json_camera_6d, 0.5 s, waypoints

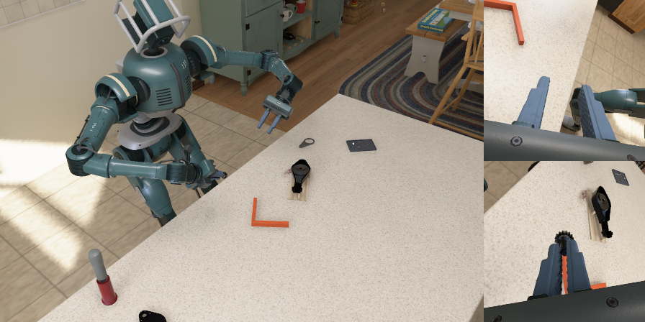R -82 49 1611, 57 6 82, 71 -54 -45, 7. L 88 -127 1801, -53 84 -12, -83 -49 25, 34. Base. Camera 1199, -4 -79 -61
{"right": {"position": [-0.082, 0.049, 1.611], "rotation": [-0.413, -0.842, 0.347, 0.712, -0.536, -0.453], "gripper": 0.007}, "left": {"position": [0.088, -0.127, 1.801], "rotation": [-0.149, -0.235, -0.961, -0.834, -0.493, 0.250], "gripper": 0.034}, "base": [0.000, 0.000, 0.000]}

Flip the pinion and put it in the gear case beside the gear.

{"right": {"position": [-0.023, -0.016, 1.626], "rotation": [-0.616, -0.740, 0.268, 0.449, -0.610, -0.653], "gripper": 0.000}, "left": {"position": [0.084, -0.116, 1.748], "rotation": [0.107, -0.410, -0.906, -0.768, -0.613, 0.187], "gripper": 0.031}, "base": [0.000, 0.000, 0.000]}
